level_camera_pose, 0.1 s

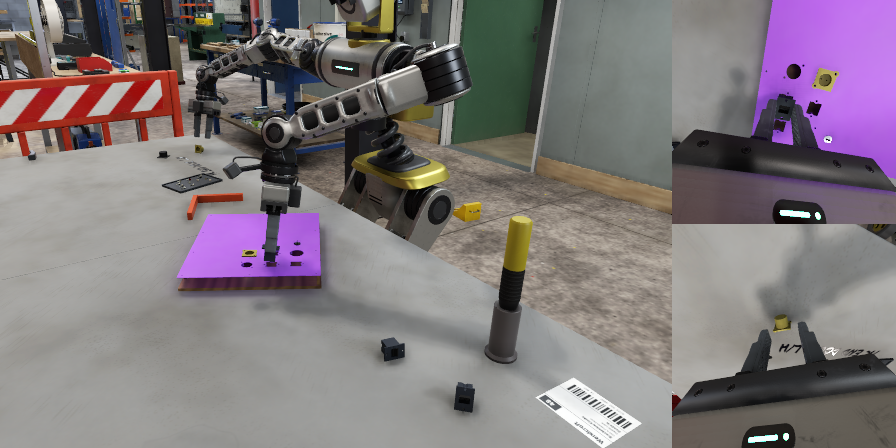R -480 422 1819, -12 96 -24, 89 0 -45, 39. L -121 410 874, -13 98 -14, -6 14 99, 22. Base. Camera 485, 0 39 92, 100 0 0
R380606705488596476589500455039 L470602468487598486494514599022 B500500500

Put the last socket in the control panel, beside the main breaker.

R380606705488596476589500455033 L470603468487598486494514599013
